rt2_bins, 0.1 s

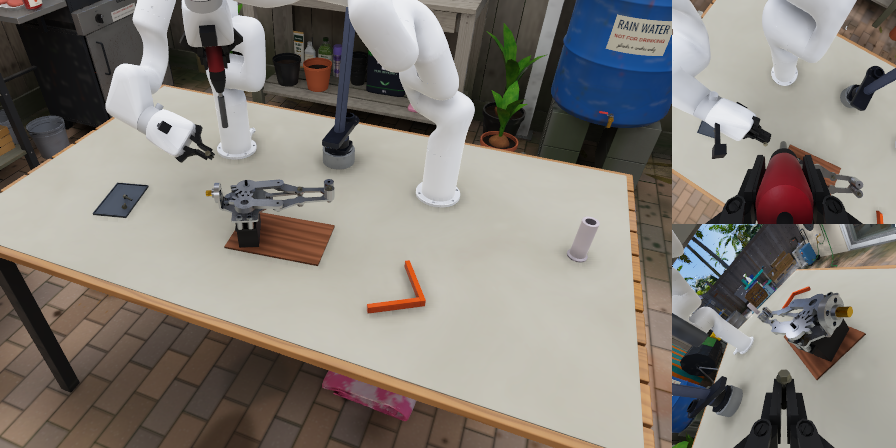R 336 -247 169, 1 94 -34, 73 -24 -64, 5. L 316 -183 423, -32 -19 -93, -52 86 1, 37. Camera 1285 499 881, -72 -28 -64, -37 93 0

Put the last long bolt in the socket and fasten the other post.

0 125 133 130 134 108 133 255 128 128 128 128 128 128 175
